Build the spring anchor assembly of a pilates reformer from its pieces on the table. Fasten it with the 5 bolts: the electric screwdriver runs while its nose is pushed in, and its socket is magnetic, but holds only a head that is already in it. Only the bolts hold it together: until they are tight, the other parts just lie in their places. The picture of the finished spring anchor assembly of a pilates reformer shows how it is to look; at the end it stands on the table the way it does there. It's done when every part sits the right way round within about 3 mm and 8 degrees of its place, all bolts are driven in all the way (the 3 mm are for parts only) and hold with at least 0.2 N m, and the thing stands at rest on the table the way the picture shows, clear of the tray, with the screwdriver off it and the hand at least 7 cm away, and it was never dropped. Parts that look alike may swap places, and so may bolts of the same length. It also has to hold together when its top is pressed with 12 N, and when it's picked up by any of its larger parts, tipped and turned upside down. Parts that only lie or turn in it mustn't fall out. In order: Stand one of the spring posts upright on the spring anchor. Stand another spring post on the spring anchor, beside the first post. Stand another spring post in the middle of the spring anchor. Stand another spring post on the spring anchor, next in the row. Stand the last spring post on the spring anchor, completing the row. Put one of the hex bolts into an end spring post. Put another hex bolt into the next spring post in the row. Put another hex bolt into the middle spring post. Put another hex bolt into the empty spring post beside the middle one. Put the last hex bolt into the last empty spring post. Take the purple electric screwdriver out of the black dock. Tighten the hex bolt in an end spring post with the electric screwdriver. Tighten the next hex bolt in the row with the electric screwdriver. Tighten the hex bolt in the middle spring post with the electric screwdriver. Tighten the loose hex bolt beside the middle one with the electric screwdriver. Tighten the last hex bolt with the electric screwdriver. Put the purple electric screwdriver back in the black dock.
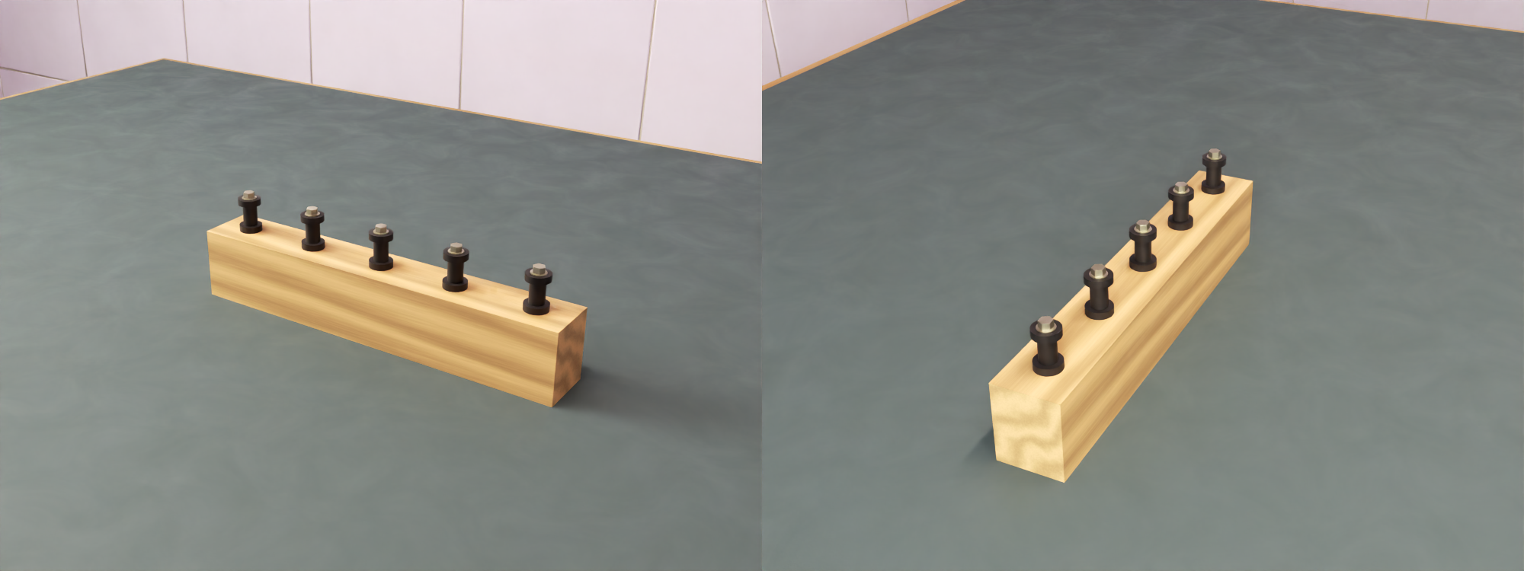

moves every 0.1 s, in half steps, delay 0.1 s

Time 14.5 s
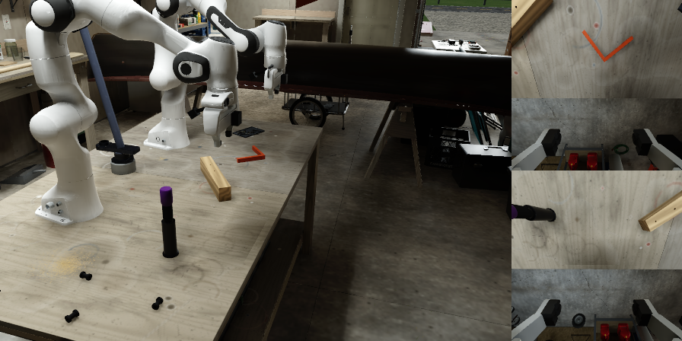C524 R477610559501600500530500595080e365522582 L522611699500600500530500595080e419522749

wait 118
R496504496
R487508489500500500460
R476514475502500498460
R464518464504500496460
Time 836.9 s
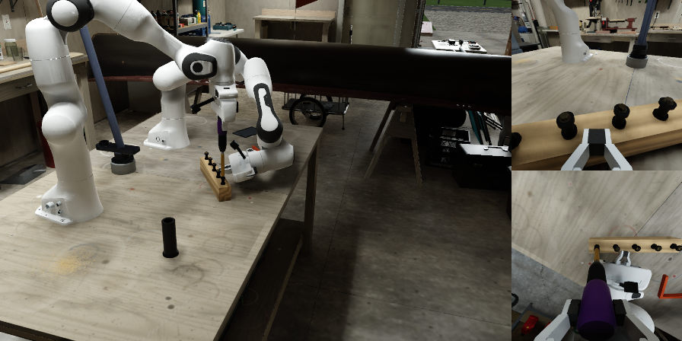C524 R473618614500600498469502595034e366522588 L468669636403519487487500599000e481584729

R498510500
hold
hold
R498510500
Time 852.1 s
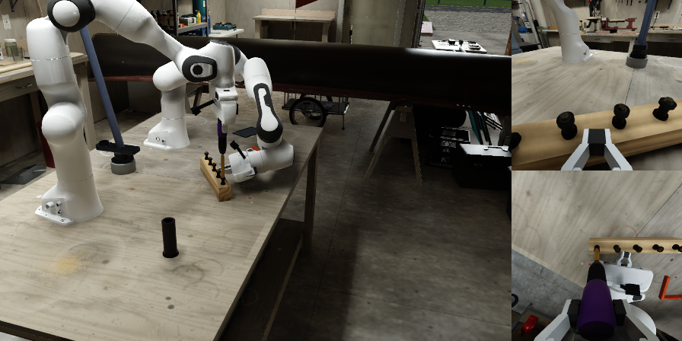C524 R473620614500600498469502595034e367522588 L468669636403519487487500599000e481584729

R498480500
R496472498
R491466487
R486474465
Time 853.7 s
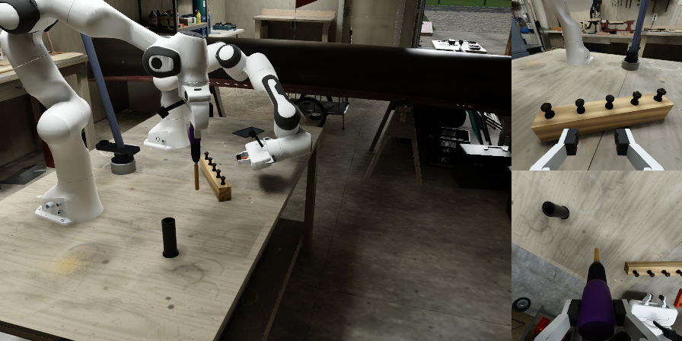C524 R455607561500600500469500595034e341522579 L487657639403520487486500599040e482584730

R458488406 L534480504
R458490406500502500500 L522486505
R460494412 L512492501
R461496418500500500500e487504491
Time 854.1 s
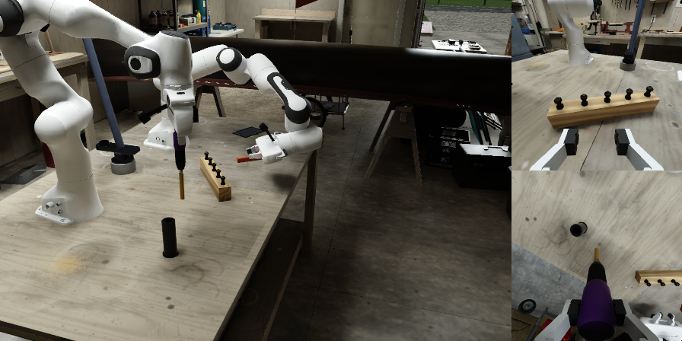C524 R445604538500600500470500595034e336523578 L496652641403520487487500599040e482588729

R468502432
R479506449
R490512469
R497514484 L500500500
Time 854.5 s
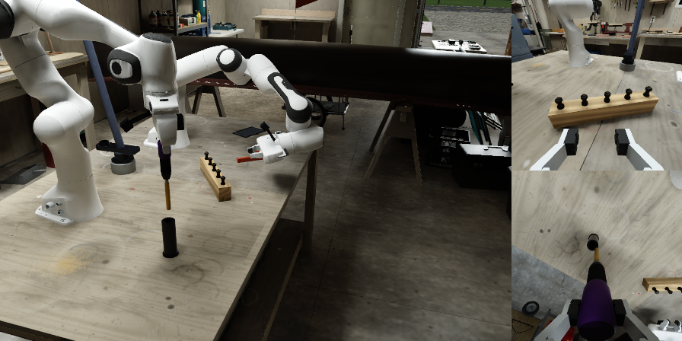C524 R439605526500600500469500595034e335523576 L496652640403519487487500599040e482588729

R502512494
R502506498
hold
hold
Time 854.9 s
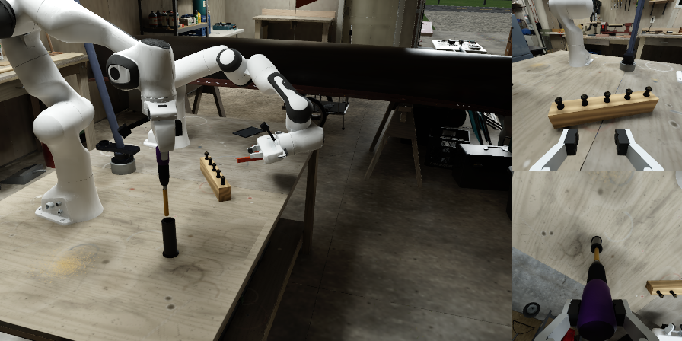C524 R439608523500600500470500595034e336523576 L496652640403519487487500599040e482588729

hold
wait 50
R502504500
R502516502
R500536502
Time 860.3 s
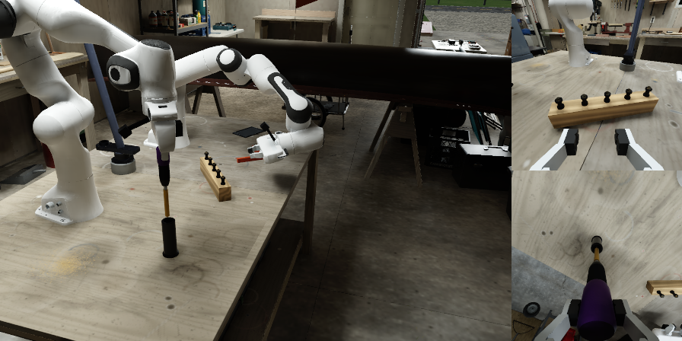C524 R439609523500600500470500595034e337523576 L496652640403519487487500599040e482588729

R500552500
R500560498
R500560498
R498560500
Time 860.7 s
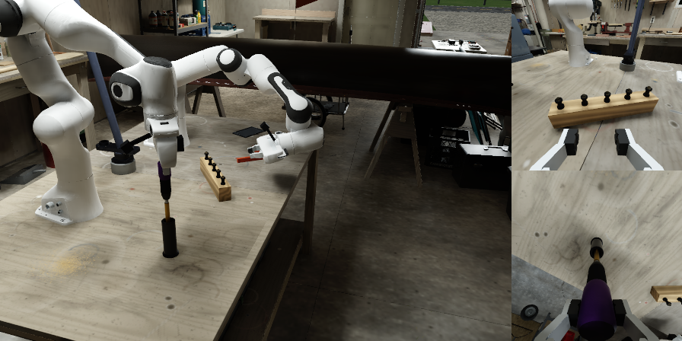C524 R439620523500600500470500595034e342522575 L496652640403519487487500599040e482588729

R500558500
R504548500
R502536500
R502524498
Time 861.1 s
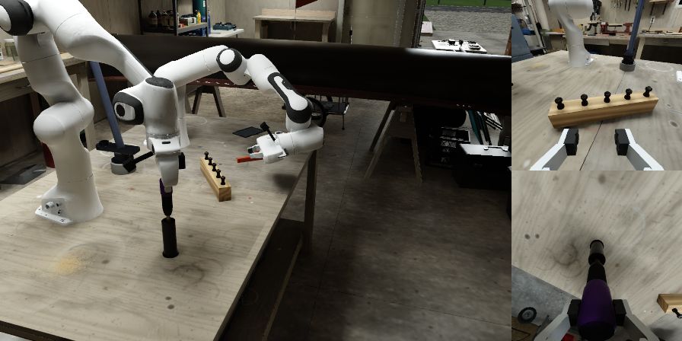C524 R440632523500600500469500595034e350521574 L496652640403519487487500599040e482588729

R500518498
R500512500
R498508502
R498508500
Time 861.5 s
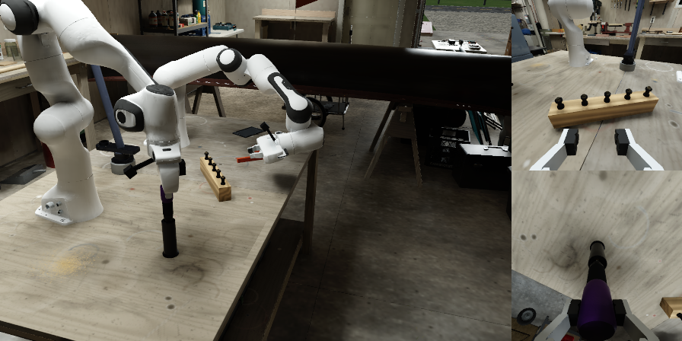C524 R440636523500600500469500595034e354521573 L496652640403519487487500599040e482588729

R500508500
R500508500
R500508502
R500506502
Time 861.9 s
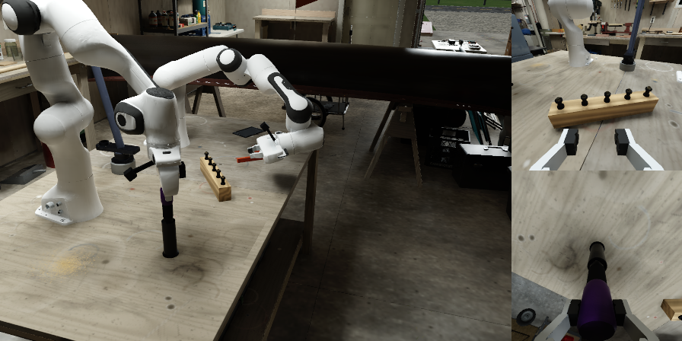C524 R440638523500600500470500595034e355521573 L496652640403519487487500599040e482588729

R500504502
hold
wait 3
R500504500500500498522
hold
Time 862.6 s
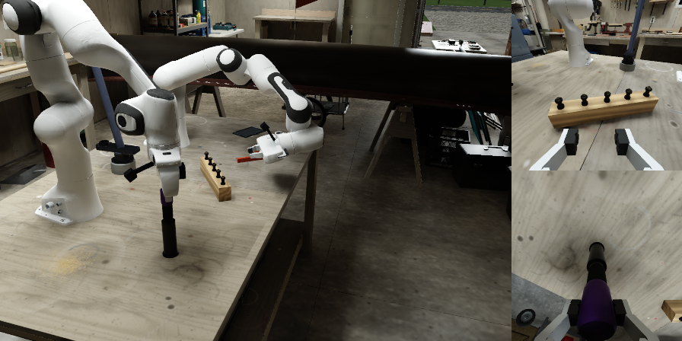C524 R440639523500600500469500595034e356521573 L496652640403519487487500599040e482588729

hold
hold
R500498500
R500488500
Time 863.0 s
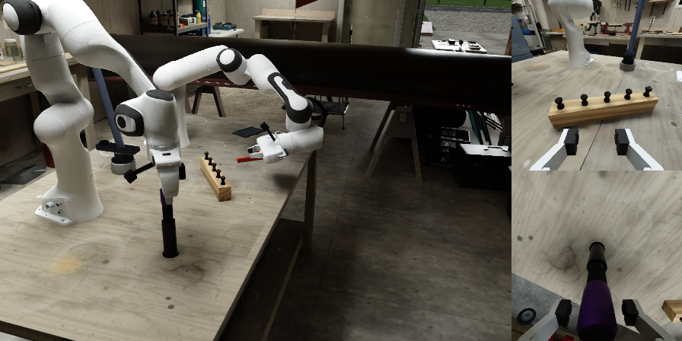C524 R440639523501600500469501595056e356521573 L496652640403519487487500599040e482588729

R500476500
R502460500
R502446500
R500442500
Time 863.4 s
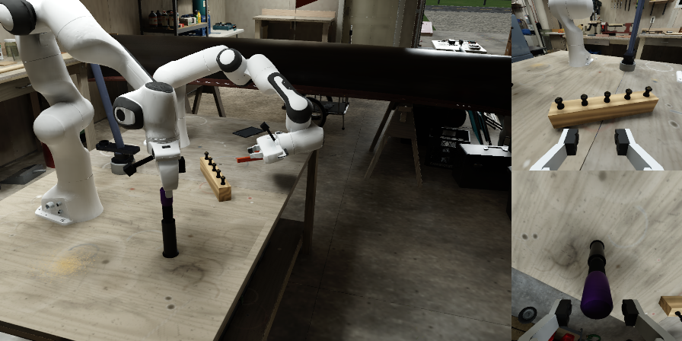C524 R440633523501600500470501595056e352521573 L496652640403519487487500599040e482588729

R498448500
R500462500
R500476500
R500488502
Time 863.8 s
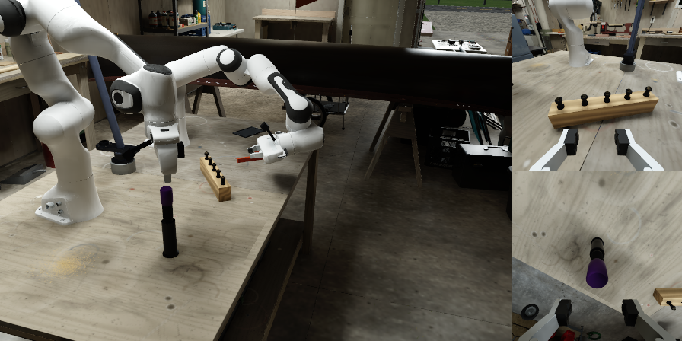C524 R440623523501600500470501595056e344522575 L496652640403519487487500599040e482588729

hold
hold
hold
hold
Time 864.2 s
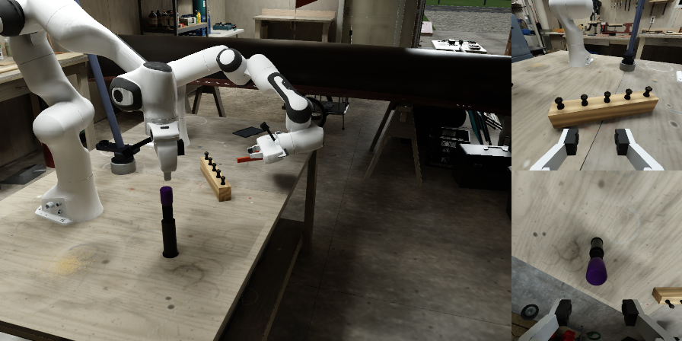C524 R440622524501600500470501595056e343522575 L496652640403519487487500599040e482588729

hold
hold
hold
hold
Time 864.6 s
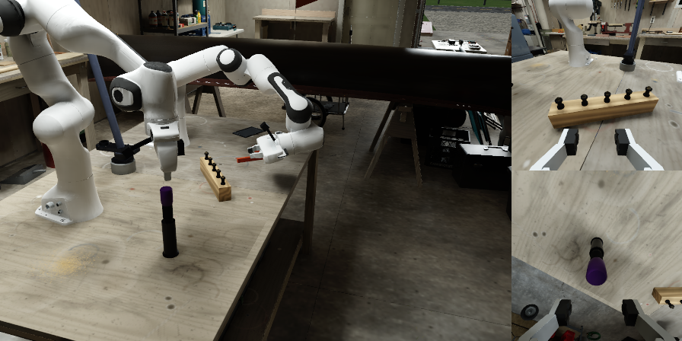C524 R440622524501600500470501595056e343522575 L496652640403519487487500599040e482588729

hold
hold
hold
hold
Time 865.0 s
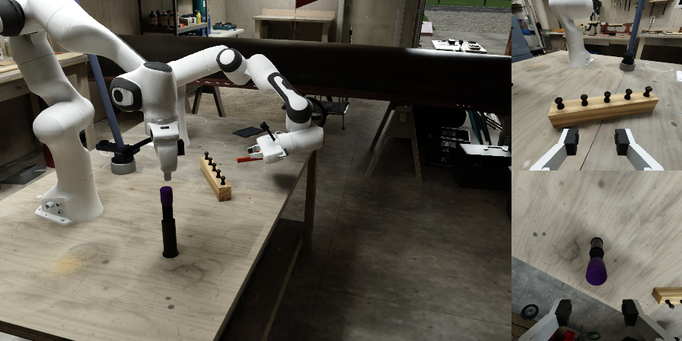C524 R440622524501600500470501595056e343522575 L496652640403519487487500599040e482588729

done
